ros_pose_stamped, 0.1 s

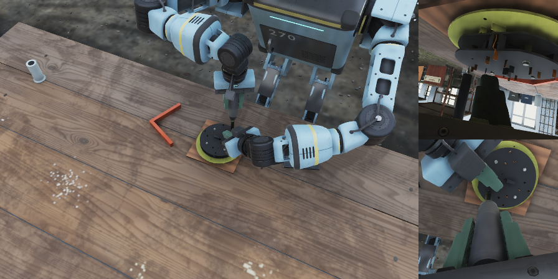R 449 -84 199, 0 0 -100, 48 -88 0, 31. L 473 -92 69, -43 -71 -56, 86 -51 -1, 0. Base. Camera 1141 199 1068, -51 -27 -82, -44 90 -3
right_pose: {position: {x: 0.4486, y: -0.0842, z: 0.1988}, orientation: {x: -0.968, y: -0.250, z: 0.001, w: 0.002}}
right_gripper: {position: 0.0310}
left_pose: {position: {x: 0.4725, y: -0.0917, z: 0.0690}, orientation: {x: 0.767, y: 0.438, z: -0.409, w: 0.229}}
left_gripper: {position: 0.0000}
base: {forward: 0.0000, left: 0.0000, turn_left: 0.000}

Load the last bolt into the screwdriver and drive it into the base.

right_pose: {position: {x: 0.4485, y: -0.0841, z: 0.1955}, orientation: {x: -0.969, y: -0.247, z: 0.000, w: -0.002}}
right_gripper: {position: 0.0005}
left_pose: {position: {x: 0.4712, y: -0.0958, z: 0.0620}, orientation: {x: 0.769, y: 0.441, z: -0.401, w: 0.231}}
base: {forward: 0.0001, left: 0.0000, turn_left: 0.000}
